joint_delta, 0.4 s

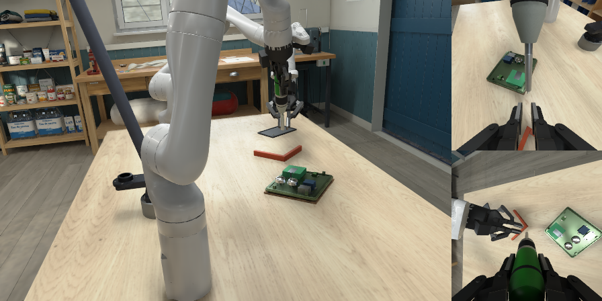R joints 30 18 -24 95 -2 43 -50, 387 102 1062, 16 42 -89, 3 -91 -42, 37. L joints -50 62 -72 102 18 59 89, 431 219 911, -23 -63 -74, -94 34 0, 14. Camera 71 -945 1265, 12 93 -34, 99 -16 -7

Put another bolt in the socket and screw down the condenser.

R490500525474536642509492 L599525502447521520485495
